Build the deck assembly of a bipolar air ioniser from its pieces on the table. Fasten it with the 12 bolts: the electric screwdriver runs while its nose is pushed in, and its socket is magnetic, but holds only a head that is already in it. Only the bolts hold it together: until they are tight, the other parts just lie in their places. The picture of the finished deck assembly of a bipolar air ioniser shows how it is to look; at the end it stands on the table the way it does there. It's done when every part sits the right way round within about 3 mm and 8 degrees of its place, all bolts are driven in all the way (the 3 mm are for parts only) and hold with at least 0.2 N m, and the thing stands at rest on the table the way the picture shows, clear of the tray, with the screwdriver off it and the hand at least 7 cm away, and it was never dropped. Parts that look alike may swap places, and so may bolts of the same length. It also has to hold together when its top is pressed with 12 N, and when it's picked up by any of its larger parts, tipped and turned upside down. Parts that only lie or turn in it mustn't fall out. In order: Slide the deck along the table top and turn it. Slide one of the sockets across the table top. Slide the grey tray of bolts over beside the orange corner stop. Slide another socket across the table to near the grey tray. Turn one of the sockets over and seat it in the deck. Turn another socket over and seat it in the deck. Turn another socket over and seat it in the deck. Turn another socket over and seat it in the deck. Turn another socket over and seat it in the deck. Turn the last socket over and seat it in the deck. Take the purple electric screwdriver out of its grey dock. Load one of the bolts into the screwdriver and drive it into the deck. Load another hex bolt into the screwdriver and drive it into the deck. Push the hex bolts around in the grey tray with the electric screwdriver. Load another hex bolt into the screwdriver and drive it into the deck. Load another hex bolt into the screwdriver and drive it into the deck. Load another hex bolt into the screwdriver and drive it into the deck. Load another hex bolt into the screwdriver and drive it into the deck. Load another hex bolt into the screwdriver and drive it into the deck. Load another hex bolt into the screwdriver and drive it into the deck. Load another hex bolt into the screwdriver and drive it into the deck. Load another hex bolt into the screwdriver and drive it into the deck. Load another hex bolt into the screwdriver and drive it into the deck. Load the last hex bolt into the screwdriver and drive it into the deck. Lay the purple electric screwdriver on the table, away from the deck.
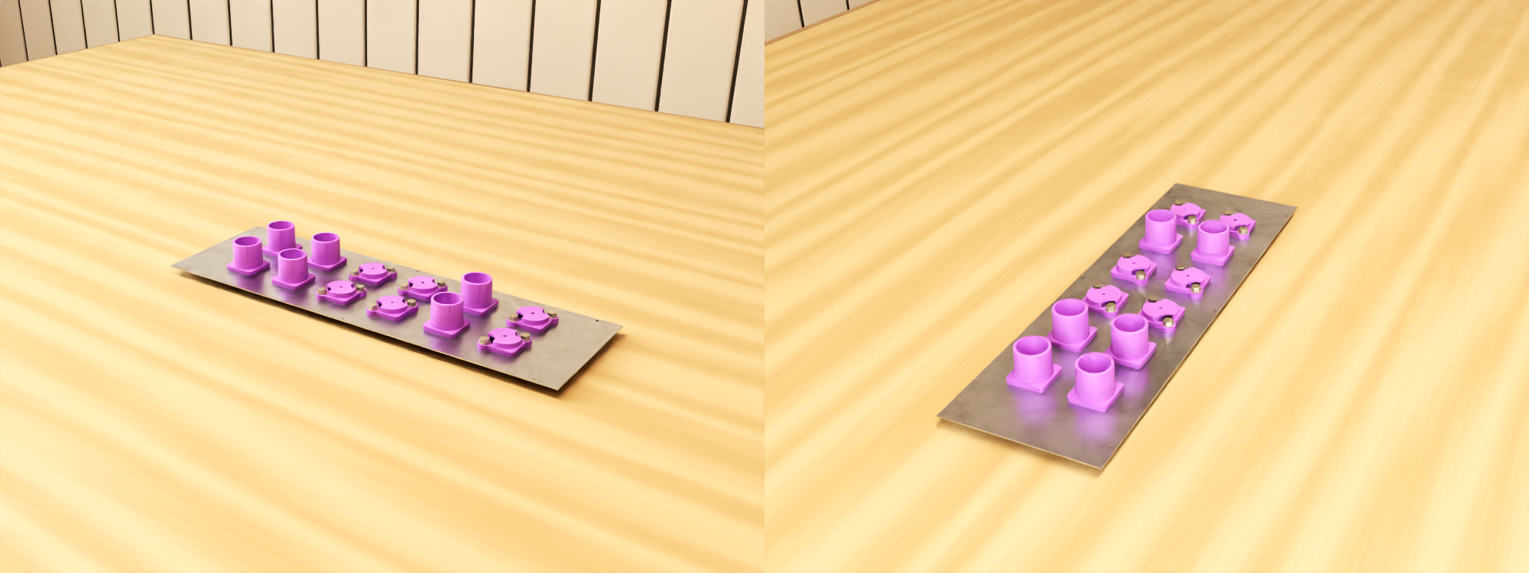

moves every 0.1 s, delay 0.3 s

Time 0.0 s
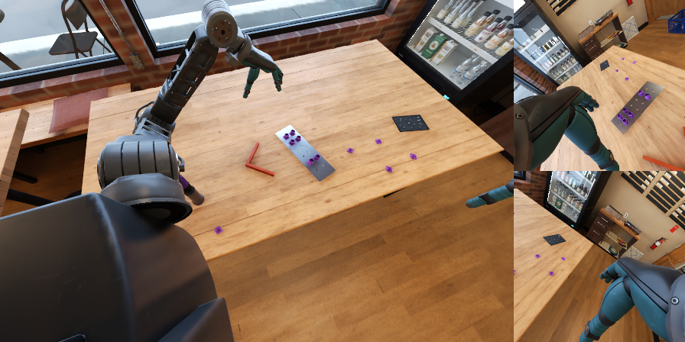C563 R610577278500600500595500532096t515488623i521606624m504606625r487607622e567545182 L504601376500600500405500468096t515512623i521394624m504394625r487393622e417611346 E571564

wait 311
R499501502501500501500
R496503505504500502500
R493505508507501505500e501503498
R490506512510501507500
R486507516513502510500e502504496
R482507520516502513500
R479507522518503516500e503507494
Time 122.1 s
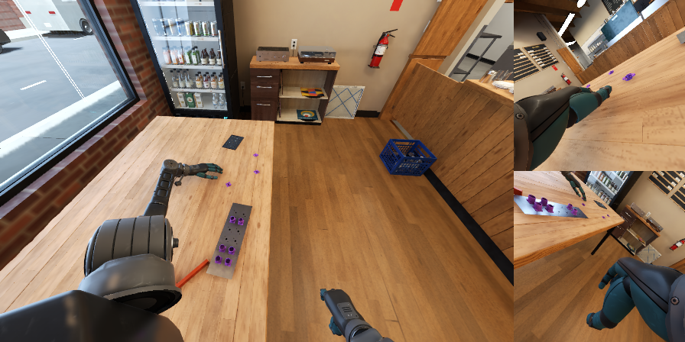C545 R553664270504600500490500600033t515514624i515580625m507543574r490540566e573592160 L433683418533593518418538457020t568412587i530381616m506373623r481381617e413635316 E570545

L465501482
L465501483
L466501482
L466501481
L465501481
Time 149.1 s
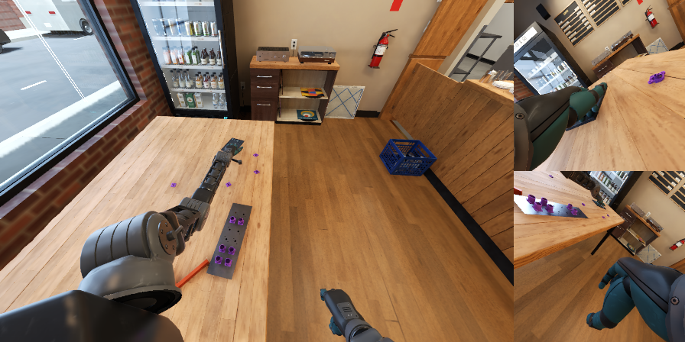C545 R553664270504600500490500600033t515514624i515580625m507543574r490540566e573592160 L466680463502591541494541409000t565404580i523419605m505416611r486421606e446634333 E570545

hold
Lr500501500
hold
L499503500
L499506500
L499508498499499499500
L499508494r500500502
L499508490
L499509488
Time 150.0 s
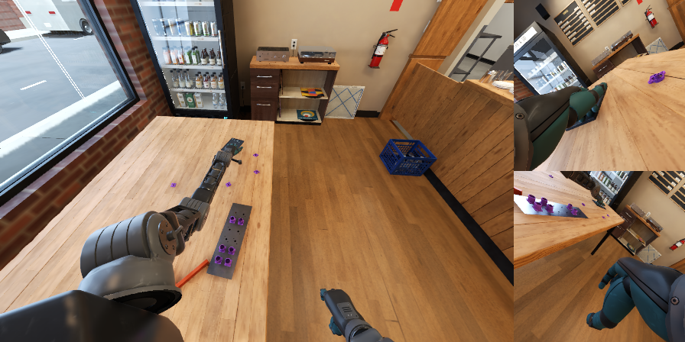C545 R553663270504600500490500600033t515514624i515580625m507543574r490540566e573591160 L466680464502591541494541409000t565404580i523419605m505416611r487422605e446634334 E570545

L499510487
L499509488
L499509486m500507500r500500499
L499509482m500509500
L498510477498500500500m500512499
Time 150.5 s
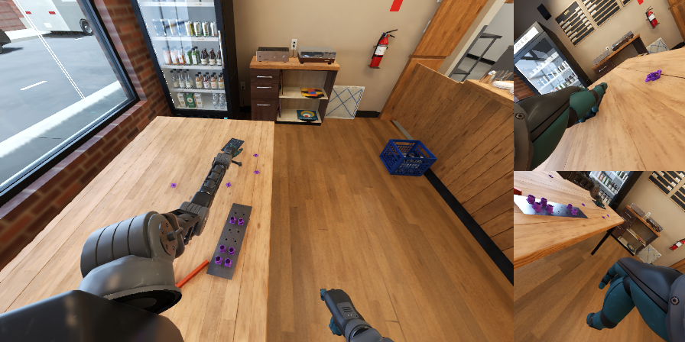C545 R553664270504600500490500600033t515514624i515580625m507543574r490540566e573592160 L466681460503591542494542409000t565404580i523419605m505409611r487422607e445637329 E570545

L498510473
L497511471m499521496
L497511471m499521497
L498511475m499523496
Lm500522495
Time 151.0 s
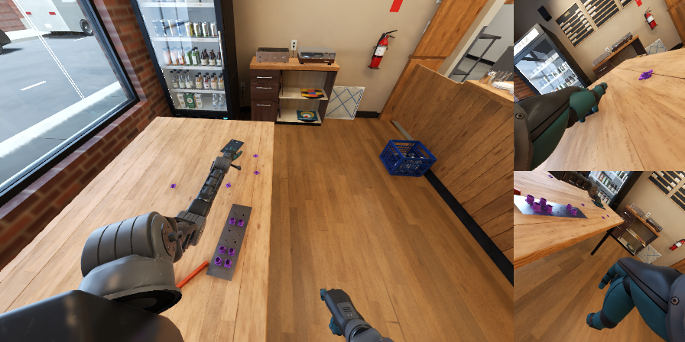C545 R553663270504600500490500600033t515514624i515580625m507543574r490540566e573592160 L465681453503591542494542410000t565404580i523419605m505404612r487422606e442643320 E570545

Lm500523494
L499512491m500522495
Lm500522495
Lm500522494
L499512491m500522494
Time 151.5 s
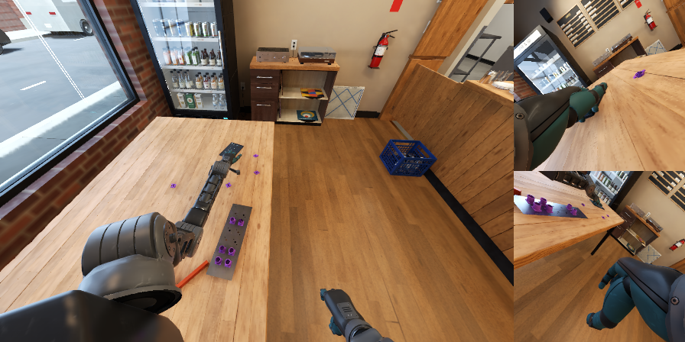C545 R553663270504600500490500600033t515514624i515580625m507543574r490540566e573592160 L465681448503590542494543410000t565404580i523419605m505411611r487422606e441645316 E570545

L499509496m500522494
L500501499m500521494
L500488498
L500473498
L500460501m500505497
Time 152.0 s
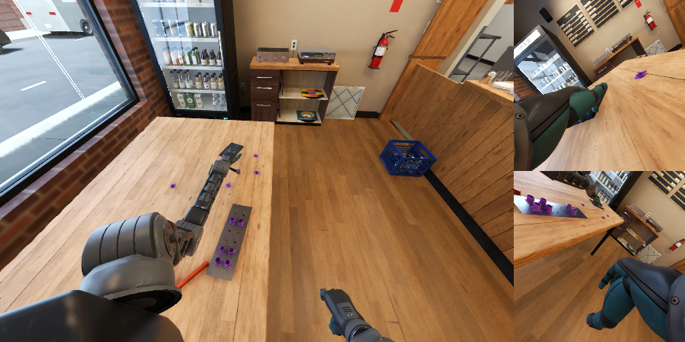C545 R553663270504600500490500600033t515514624i515580625m507543574r490540566e573592160 L465680449503591542494542409000t565404580i523419605m505418610r487422606e441644318 E570545

L500458505m500487505
L500463506m500484506
L500475503m500488504
L500489500m500494501
hold
